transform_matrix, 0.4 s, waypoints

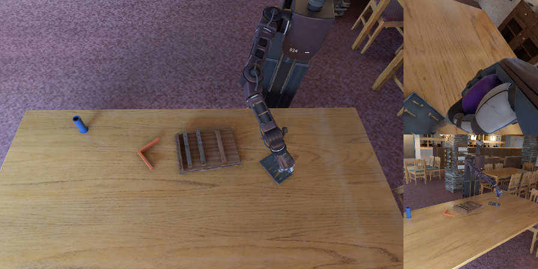R 612 17 156, -11 7 -99, 60 80 -1, 22, tips 13 22 104, 20 55 105, 5 58 105, -8 36 47, -18 35 43. Base. Camera 1159 -260 1180, -52 -10 -85, -22 98 2
matrix: -0.790 0.603 -0.113 0.612 0.599 0.798 0.068 0.017 0.131 -0.014 -0.991 0.156; gripper: 0.022; thumb: 0.013 0.022 0.104; index: 0.020 0.055 0.105; middle: 0.005 0.058 0.105; ring: -0.008 0.036 0.047; little: -0.018 0.035 0.043
base: 0.000 0.000 0.000

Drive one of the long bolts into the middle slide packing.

matrix: -0.790 0.603 -0.109 0.621 0.599 0.798 0.066 0.022 0.127 -0.013 -0.992 0.155; gripper: 0.007; thumb: 0.014 0.038 0.100; index: 0.019 0.048 0.103; middle: 0.005 0.051 0.102
